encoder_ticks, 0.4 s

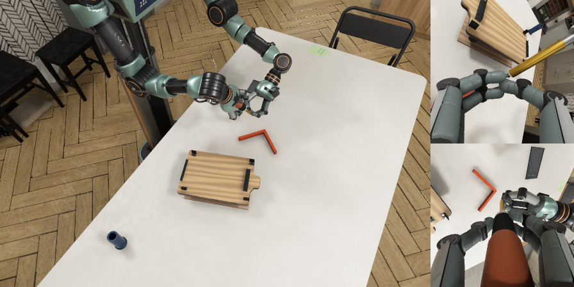R joints 16 -1 99 32 -103 -85, 521 -106 300, 14 53 -83, -15 84 52, 19, tips 0 -18 145, 12 17 146, -12 18 146. L joints 34 -9 39 49 -84 35, 531 -41 192, -15 -82 -55, -69 -31 65, 0, tips 0 5 129, 12 -4 130, -12 -4 129. Torso joints 900. Base. Camera 828 -720 1088, -32 45 -83, 86 52 -5
2230,2033,3179,2413,872,1080,19,0,-18,145,12,17,146,-12,18,146,2436,1951,2489,2611,1097,2448,0,0,5,129,12,-4,130,-12,-4,129,900,0,0,2048

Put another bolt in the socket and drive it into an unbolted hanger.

2228,2026,3175,2404,877,1076,4,0,13,129,12,-8,134,-12,-9,133,2435,1951,2491,2611,1097,2448,0,0,1,126,12,0,128,-12,-3,129,900,0,0,2048
